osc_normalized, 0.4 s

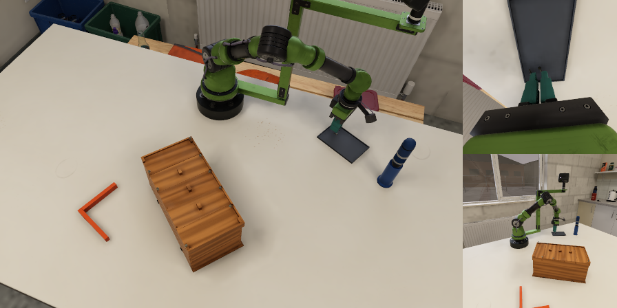R -12 416 38, -2 -7 -100, 95 -33 0, 10. Camera 871 370 1014, -54 -20 -82, -36 93 1

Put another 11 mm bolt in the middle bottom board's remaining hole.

[0.048, 0.123, -0.096, 0.001, 0.004, 0.227, 0.79]
